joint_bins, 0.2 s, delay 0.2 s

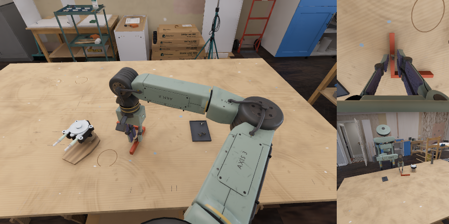R joints 44 93 -84 116 -84 94 -89, 649 107 40, -2 0 -100, 33 94 0, 21. Torso joints 577. Base. Camera 239 -3 552, 73 -3 -68, -4 -100 0

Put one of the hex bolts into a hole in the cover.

129 137 123 153 99 123 151 44 128 128 128 128
